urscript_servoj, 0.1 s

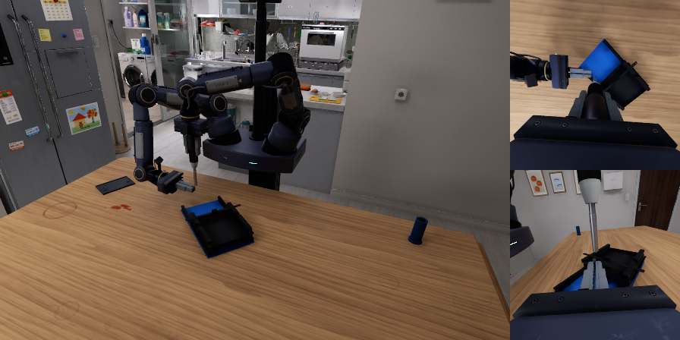R joints 21 67 -4 92 62 77 19, 452 -93 115, 1 100 -9, 100 -1 0, 2. L joints -16 51 38 78 -43 79 62, 457 -68 284, 0 0 -100, 1 100 0, 32. Torso joints 553. Base. Camera 1300 501 723, -83 -32 -46, -37 93 3
servoj([0.3748, 1.1628, -0.0694, 1.5991, 1.0777, 1.3483, 0.3337]) # right
rq_move(249) # right
servoj([-0.2822, 0.8944, 0.6569, 1.3674, -0.7577, 1.3796, 1.0888]) # left
rq_move(181) # left
set_torso([0.553])
set_base([0.000, 0.000, 0.0000])

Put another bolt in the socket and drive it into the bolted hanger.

rq_move(243) # right
servoj([-0.2875, 0.8939, 0.6562, 1.3830, -0.7557, 1.3693, 1.1032]) # left
rq_move(204) # left
set_base([0.000, 0.000, 0.0001])
